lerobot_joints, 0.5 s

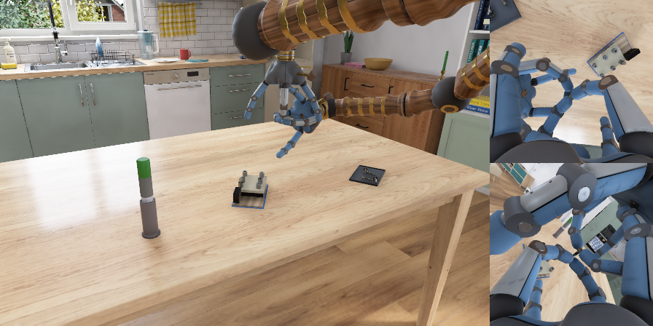R joints 48 48 -75 58 139 -82 -11, 742 -162 205, 0 100 0, 100 0 0, 0, tips 0 -9 163, 115 0 177, 0 8 162, -115 0 177. L joints -1 76 -80 64 72 -93 14, 741 -165 224, 1 0 -100, -65 76 0, 5, tips 0 13 161, 116 0 177, 0 -12 161, -116 0 177. Torso joints 384. Base. Camera 19 726 524, 66 -65 -38, -70 -71 0
{"right_j1.pos": 48.3, "right_j2.pos": 48.4, "right_j3.pos": -74.7, "right_j4.pos": 58.4, "right_j5.pos": 138.5, "right_j6.pos": -82.1, "right_j7.pos": -10.8, "right_grip.pos": 0, "right_thumb_x.pos": 0.0, "right_thumb_y.pos": -8.9, "right_thumb_z.pos": 162.9, "right_index_x.pos": 115.0, "right_index_y.pos": -0.2, "right_index_z.pos": 177.0, "right_middle_x.pos": 0.0, "right_middle_y.pos": 7.7, "right_middle_z.pos": 161.6, "right_ring_x.pos": -115.5, "right_ring_y.pos": -0.1, "right_ring_z.pos": 177.4, "left_j1.pos": -1.3, "left_j2.pos": 76.0, "left_j3.pos": -79.6, "left_j4.pos": 64.2, "left_j5.pos": 72.4, "left_j6.pos": -92.8, "left_j7.pos": 14.1, "left_grip.pos": 3, "left_thumb_x.pos": 0.0, "left_thumb_y.pos": 13.0, "left_thumb_z.pos": 161.3, "left_index_x.pos": 115.8, "left_index_y.pos": 0.0, "left_index_z.pos": 176.8, "left_middle_x.pos": -0.3, "left_middle_y.pos": -11.8, "left_middle_z.pos": 161.0, "left_ring_x.pos": -115.8, "left_ring_y.pos": -0.2, "left_ring_z.pos": 177.1, "t1.pos": 383.7, "forward.pos": 0.0, "left.pos": 0.0, "turn_left.pos": 0.0}

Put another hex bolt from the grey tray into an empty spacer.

{"right_j1.pos": 48.4, "right_j2.pos": 48.4, "right_j3.pos": -74.7, "right_j4.pos": 58.4, "right_j5.pos": 138.5, "right_j6.pos": -82.1, "right_j7.pos": -10.8, "right_grip.pos": 0, "right_thumb_x.pos": 0.0, "right_thumb_y.pos": -5.7, "right_thumb_z.pos": 160.5, "right_index_x.pos": 114.9, "right_index_y.pos": -0.2, "right_index_z.pos": 177.0, "right_middle_x.pos": 0.6, "right_middle_y.pos": 1.8, "right_middle_z.pos": 157.4, "right_ring_x.pos": -115.4, "right_ring_y.pos": -0.1, "right_ring_z.pos": 177.5, "left_j1.pos": -1.3, "left_j2.pos": 76.0, "left_j3.pos": -79.6, "left_j4.pos": 64.2, "left_j5.pos": 72.4, "left_j6.pos": -92.8, "left_j7.pos": 14.1, "left_grip.pos": 10, "left_thumb_x.pos": 0.0, "left_thumb_y.pos": 20.1, "left_thumb_z.pos": 162.3, "left_index_x.pos": 141.7, "left_index_y.pos": 0.0, "left_index_z.pos": 161.2, "left_middle_x.pos": -0.3, "left_middle_y.pos": -19.9, "left_middle_z.pos": 162.1, "left_ring_x.pos": -141.0, "left_ring_y.pos": -0.2, "left_ring_z.pos": 161.3, "t1.pos": 383.8, "forward.pos": -0.1, "left.pos": 0.0, "turn_left.pos": 0.0}
